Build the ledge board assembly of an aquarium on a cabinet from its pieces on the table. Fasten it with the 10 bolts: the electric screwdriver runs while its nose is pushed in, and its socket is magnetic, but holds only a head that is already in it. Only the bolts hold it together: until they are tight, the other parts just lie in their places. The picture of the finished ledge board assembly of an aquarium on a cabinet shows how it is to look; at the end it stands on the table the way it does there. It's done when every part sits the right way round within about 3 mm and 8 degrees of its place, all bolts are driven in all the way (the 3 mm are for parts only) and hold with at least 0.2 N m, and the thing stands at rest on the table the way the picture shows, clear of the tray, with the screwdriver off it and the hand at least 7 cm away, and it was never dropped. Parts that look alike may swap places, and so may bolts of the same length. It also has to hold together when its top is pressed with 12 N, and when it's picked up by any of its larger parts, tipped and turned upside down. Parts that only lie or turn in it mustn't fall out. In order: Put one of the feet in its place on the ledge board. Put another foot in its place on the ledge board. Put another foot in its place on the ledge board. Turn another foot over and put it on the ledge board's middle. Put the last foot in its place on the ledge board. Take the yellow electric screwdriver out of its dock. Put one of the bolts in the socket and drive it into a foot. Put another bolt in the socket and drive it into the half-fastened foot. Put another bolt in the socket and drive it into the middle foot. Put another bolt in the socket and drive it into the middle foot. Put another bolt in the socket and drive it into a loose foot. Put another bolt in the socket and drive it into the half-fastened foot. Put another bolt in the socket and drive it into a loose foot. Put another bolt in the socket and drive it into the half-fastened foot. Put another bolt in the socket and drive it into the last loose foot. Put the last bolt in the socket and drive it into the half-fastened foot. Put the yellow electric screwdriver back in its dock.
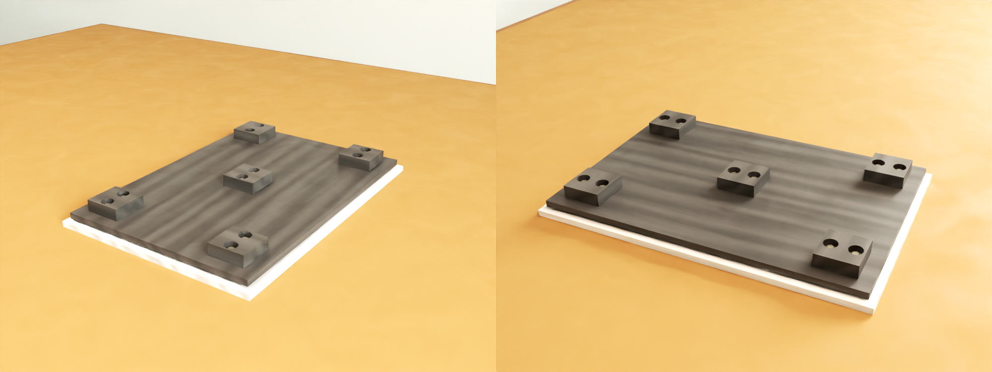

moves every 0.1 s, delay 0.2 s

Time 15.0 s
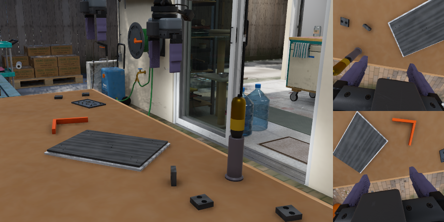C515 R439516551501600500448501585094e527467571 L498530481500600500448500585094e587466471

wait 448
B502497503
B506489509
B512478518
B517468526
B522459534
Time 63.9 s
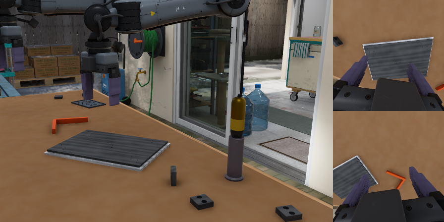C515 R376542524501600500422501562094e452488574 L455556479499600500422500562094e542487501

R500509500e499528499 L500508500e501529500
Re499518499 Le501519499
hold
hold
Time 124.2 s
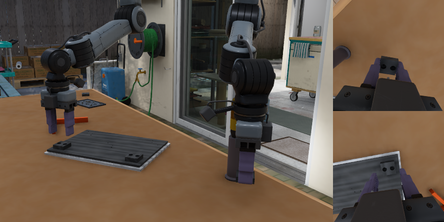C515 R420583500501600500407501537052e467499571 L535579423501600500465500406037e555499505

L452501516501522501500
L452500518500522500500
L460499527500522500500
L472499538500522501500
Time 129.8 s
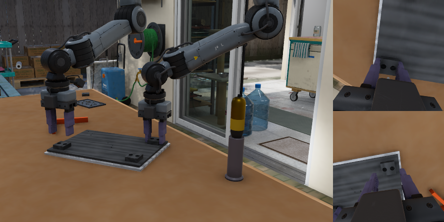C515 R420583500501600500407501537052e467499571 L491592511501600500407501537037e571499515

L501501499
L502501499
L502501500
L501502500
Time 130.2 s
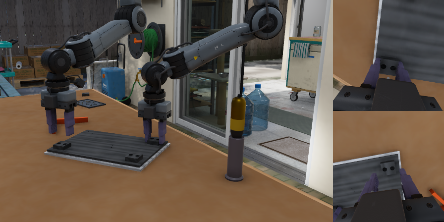C515 R420583500501600500407501537052e467499571 L491592511501600500407501537037e571499516

L501503500
L500503500
hold
hold
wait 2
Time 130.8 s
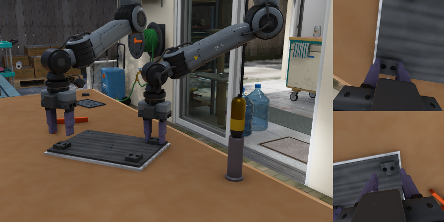C515 R420583500501600500407501537052e467499571 L491592511501600500407501537037e571499516

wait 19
L500503500500500500515
hold
hold
hold
hold
hold
L499499500
L499493500
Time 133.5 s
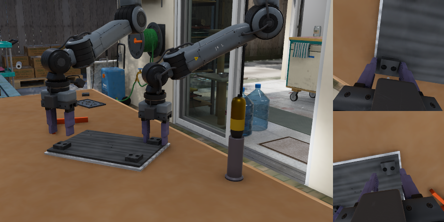C515 R420583500501600500407501537052e467499571 L491593511501600500407501537052e571499516

L499486500
L500480500
L500478501
L500482500
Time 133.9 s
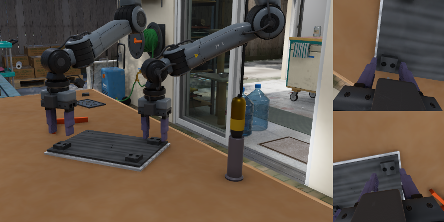C515 R420583500501600500407501537052e467499571 L491587511501600500407501537052e573498515

L499489500
L499495500
hold
hold
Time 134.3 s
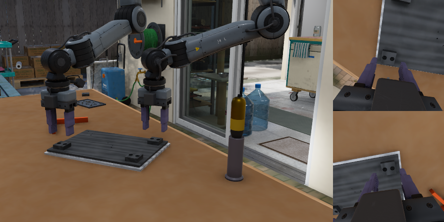C515 R420583500501600500407501537052e467499571 L491582511501600500407501537052e575498513

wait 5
B498494497
B495482490
B491468483
B487456477
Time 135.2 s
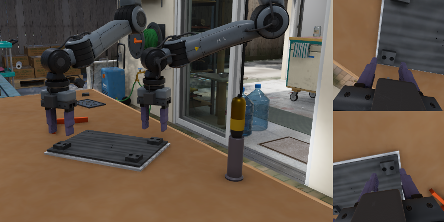C515 R416583505501600500408501539052e465499574 L488582515501600500408501539052e572498515

B484448473
L500500501 B483444471
B483445471
B484448473
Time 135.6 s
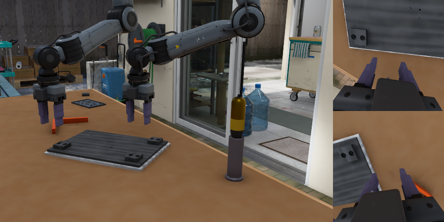C515 R398583536501600500412501547052e454499598 L470582539501600500411501546052e556498530

B486455477
B490466482
B494479488
B498492495
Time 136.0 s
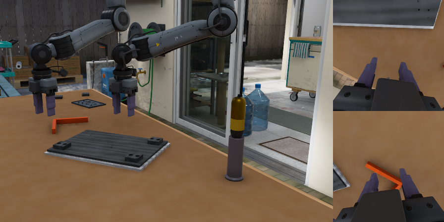C515 R387583560501600500415501552052e446499620 L459582559501600500415501552052e543498545

hold
hold
hold
hold
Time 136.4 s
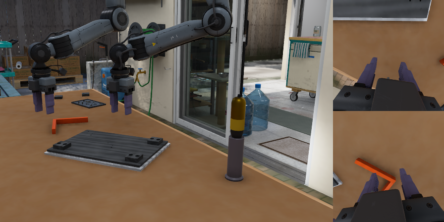C515 R387583560501600499415501553052e446499622 L459582559501600500415501553052e542498546

hold
hold
hold
hold
hold
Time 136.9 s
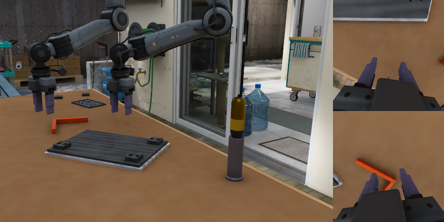C515 R386583561501600500415501553052e445499622 L458582559501600500415501553052e542498546

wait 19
R500500500500500500504
R499496503500501500500
R498491509500503500500
R495493523500506500500
R492499537500508500500
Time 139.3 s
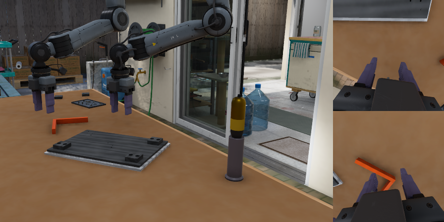C515 R386581562501600499416501554056e446499624 L458582559501600500415501553052e542498547

R491502546500508500500
R491502548500509500500
R490501548500509500500
R488499549501509500500
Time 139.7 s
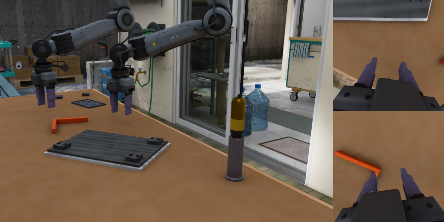C515 R382581584501600499425501566056e453499631 L458582559501600500415501553052e542498547

R488498551501509500500
R488498551500509500500
R490500551500510500500
R490501551500510500500
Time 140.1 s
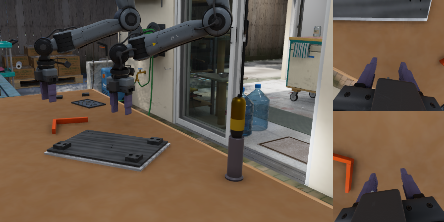C515 R377580604501600499434501575056e459499634 L458582559501600500415501553052e542498547

R490502551500509500500
R491503550501509500500
R491502549501509500500
R491501549500509500500
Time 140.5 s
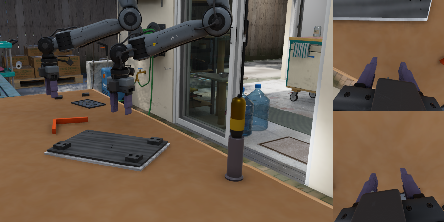C515 R373581629501600499447501585056e460498632 L458582559501600500415501553052e542498547

R489500549500509500500
R486500548501509500500
R487499548501510500500
R490499549500510500500
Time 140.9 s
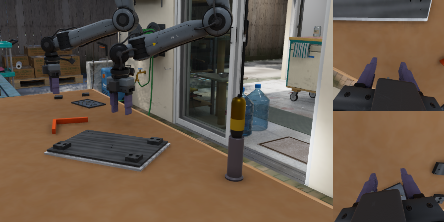C515 R369581648501600499458501591056e454499631 L459582559501600500415501553052e542498547

R492500549500509500500
R491500549501509500500
R489502547501509500500
R489507543500508500500
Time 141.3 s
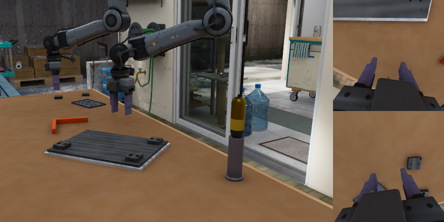C515 R364581673501600499473501596056e444500635 L458582559501600500415501553052e542498547

R492512528500506500500
R497515512501504500500
R500511502
R500504499
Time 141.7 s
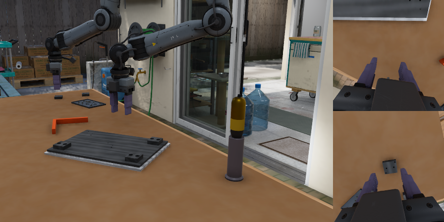C515 R362586683501600499481501598056e435499641 L458582560501600500415501553052e542498547

hold
hold
hold
hold
hold
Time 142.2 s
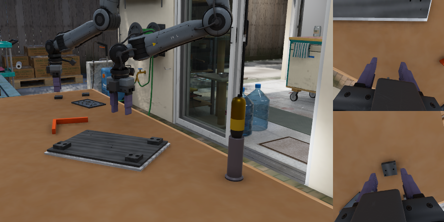C515 R362587683501600499481501598056e434499641 L458582559501600500415501553052e542498547

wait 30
R500505501
R500511502
R500515502
R499516501
R499515501e490498501
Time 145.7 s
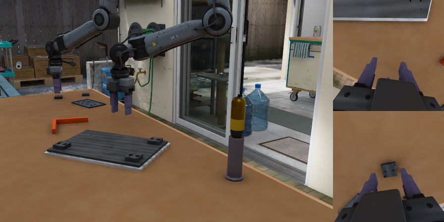C515 R362591684501600499481501598056e433498642 L458582559501600500415501553052e542498547

R500512500
R500507500
R500503501
hold
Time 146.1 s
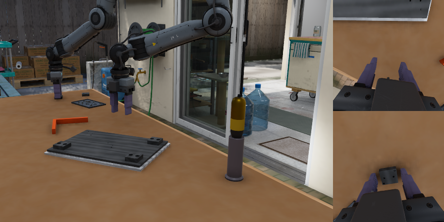C515 R361597684501600499481501598056e429498643 L458582559501600500415501553052e542498547

R500500499500500500460
R500500499500500500460
R500500500500500500460
hold
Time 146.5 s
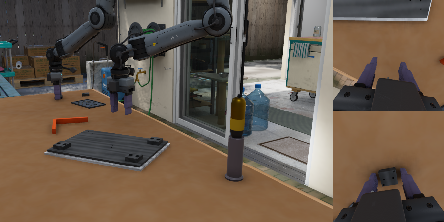C515 R361597684501600499481501598056e429497643 L458582559501600500415501553052e542498547

R500500500500500500460
R501500500500500500490
R501500500500500500490
R500500500500500500490
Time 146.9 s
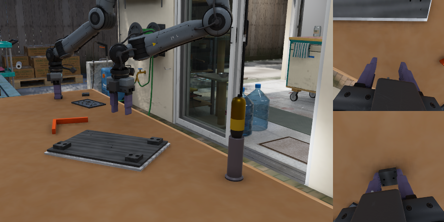C515 R361597684501600499481501598038e429498643 L458582559501600500415501553052e542498547

hold
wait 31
R500496500 L499498499499501502503
R500489499 L498493498498502507500
R500479496 L496487494498504513500
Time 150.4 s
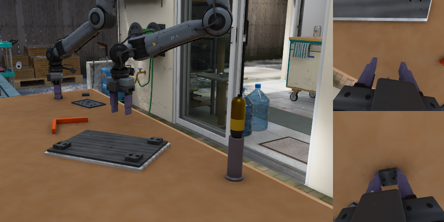C515 R361597684501600499481501598037e430498643 L458581559500600500415500553052e542498546

R502467490 L492482487498507520500
R504462480 L488477480499508526500
R505466466 L487474477501510529500e543485492
R506474456 L486472477505511529500
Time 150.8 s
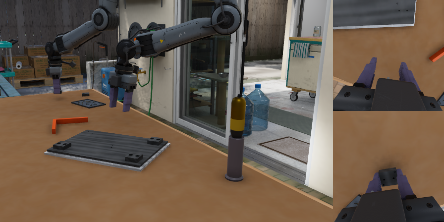C515 R362583679500600500481500598037e437499637 L455574554471596499424478561055e555495542

R507483451 L486471477509511528500e528486477
R507487449 L488471479514512527500
R509488449 L489470479518513524500
R509487449 L490469480521513521500
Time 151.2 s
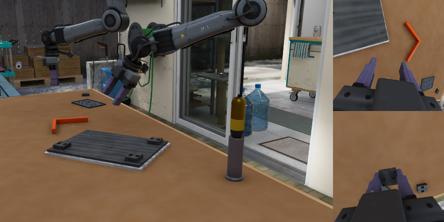C515 R364574662501600500481500598037e449500632 L449563545439578514447447566055e568489532

R508486451 L491469481524512518500
R507486452 L492469482526512515500
R506488451499499501500 L494469481527512513500
R504490451501496505500 L495470482528511511500
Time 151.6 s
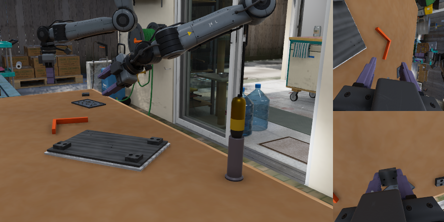C515 R368568639501600500481500598037e457499634 L445549537425547547479416550055e563487516

R502489454504490511500 L494472485528510508500
R501489459506485517500 L492479493524508505500
R500490465506481520500 L488488504517506503500
R503491470505479522500e485488554 L489495509510503502500
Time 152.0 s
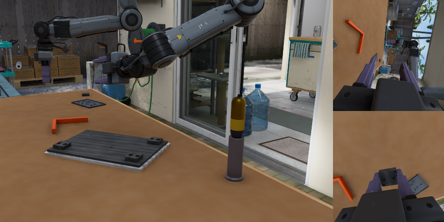C515 R369563618489599504471493596037e460497648 L442537530430511571497401514055e548489505

R508490473502478522500 L493498506504501501500
R515489473500477521500
R519489472497476521500
R519489472494476520500
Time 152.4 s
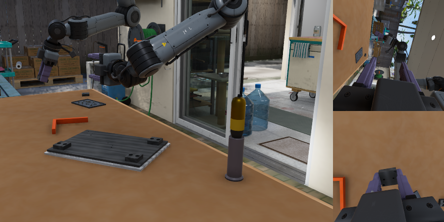C515 R373558603452588499446471579037e454492669 L439535532433500574500400501055e542490505

R519489471493475518500
R520489469492474517500
R520489468490474515500
R522490468489473513500
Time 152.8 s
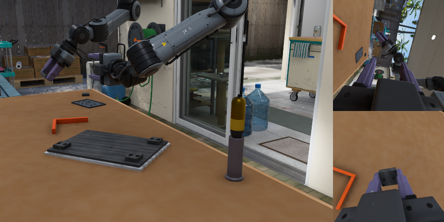C515 R381553589435570470429460558037e454485680 L439535532433501574500400501055e542490505

R523490469488472510500
R524490469487472507500
R526491468486471504500
R528492468487471501500
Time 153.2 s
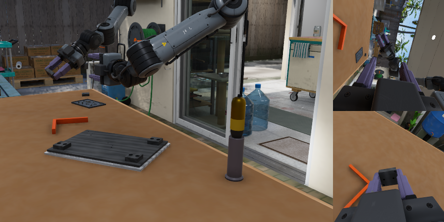C515 R391549577443553438418456537037e445480688 L439535532433501574500400501055e542490505

R529491470487471498500
R530490472488471495500
R527491474489471492500
R526491475490471490500
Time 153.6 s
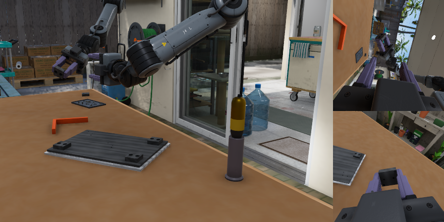C515 R404545563476537410409460508037e430478689 L439535532433501574500400501055e542490505

R526489475491472488500
R526489476493473485500
R525490478495473483500
R524490479496474483500
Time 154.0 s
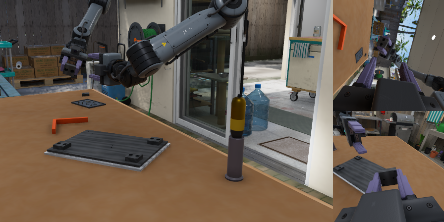C515 R419540550527520406408477469037e414480678 L439535533433501574500400501055e542490505

R523490479497476483500
R522492480498479485500
R518495483499486490500
R512497487500492494500
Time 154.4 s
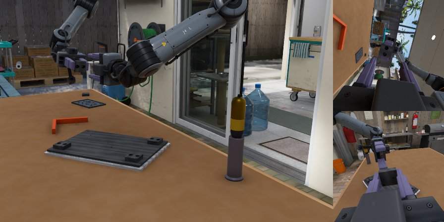C515 R429536543558505419419495442037e404485658 L439535533433501574500400501055e542490505

hold
hold
hold
hold
